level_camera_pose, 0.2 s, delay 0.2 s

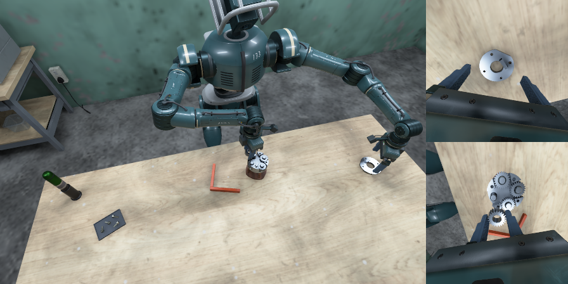R 112 765 517, 0 100 0, 36 0 -93, 36. L 673 848 509, 0 100 0, 39 0 92, 110. Base. Camera 907, -4 80 60, 100 5 0
R528691379500600500536500407036 L668712377500600500539500592110 B500500500

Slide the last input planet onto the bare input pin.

R535695383500600500542500409000
